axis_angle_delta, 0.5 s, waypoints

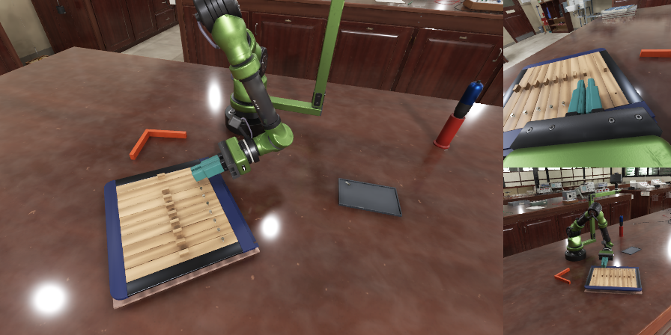R 353 -25 60, 56 -78 -29, -81 -58 0, 6. Camera 785 231 508, -72 -20 -66, -29 96 2

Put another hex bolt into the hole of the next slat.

position: -0.1 0.1 -0.4; rotation: 0.96 -0.03 0.29 0.2; gripper: 0.0
